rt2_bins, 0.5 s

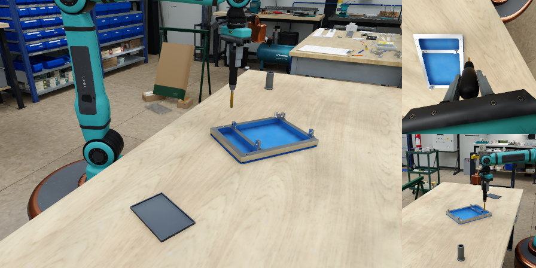R 569 149 257, -1 0 -100, -83 56 1, 35. Base. Camera 826 -944 518, -30 85 -44, 94 33 0

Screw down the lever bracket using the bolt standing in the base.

0 123 97 119 128 128 128 255 128 128 128
